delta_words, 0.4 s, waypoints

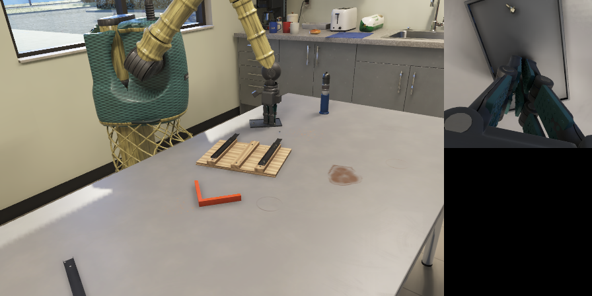R 187 593 1556, -3 100 2, 52 0 85, 5. Base. Camera 1374, -3 42 91, 100 6 0

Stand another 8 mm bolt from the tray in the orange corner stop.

R left 3 up 10 near 5 tipaway 1 ccw 1 tipleft 1 close 5 B500500500
